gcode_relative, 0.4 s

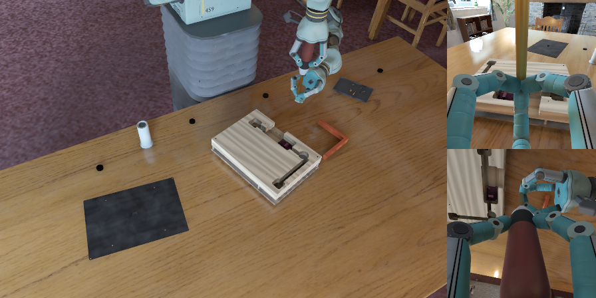R 515 98 326, 1 2 -100, 14 99 2, 26, tips 0 -22 144, 22 11 146, -14 9 143. L 512 95 179, 41 -91 -5, -78 -38 50, 0, tips 0 7 132, 7 -4 132, -6 -4 132. Base. Camera 1208 -554 1002, -56 30 -77, 45 89 1

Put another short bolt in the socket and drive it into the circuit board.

T1 G91 G1 X0.2 Y0.1 Z15.0 A0.0 B0.0 C0.0 S10.9
